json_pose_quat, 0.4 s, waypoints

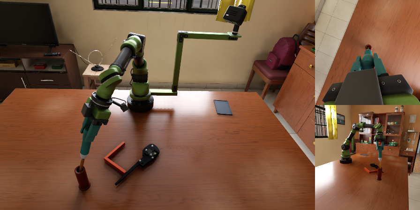R 534 -171 277, 25 -41 -88, -85 -53 0, 37. Camera 1037 26 797, -79 7 -61, 4 100 5
{"arm": {"position": [0.534, -0.171, 0.277], "rotation": [0.120, 0.848, -0.468, 0.217], "gripper": 0.037}}

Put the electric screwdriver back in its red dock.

{"arm": {"position": [0.551, -0.197, 0.266], "rotation": [0.122, 0.847, -0.468, 0.221], "gripper": 0.027}}
